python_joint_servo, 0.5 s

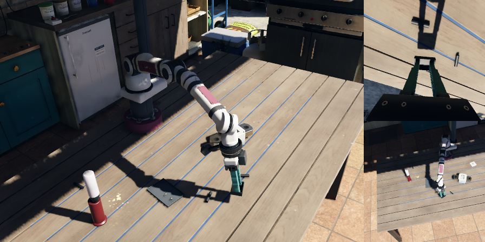R joints 19 70 40 -13 73 -63, 576 -168 60, 17 6 -98, -36 93 -1, 26. Camera 943 -900 860, -52 65 -56, 80 60 -4
arm.servo_j([0.328, 1.219, 0.695, -0.234, 1.283, -1.108])
arm.gripper.move(0.026)

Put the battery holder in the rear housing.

arm.servo_j([0.178, 0.900, 1.117, -0.239, 1.187, -1.141])
arm.gripper.move(0.034)
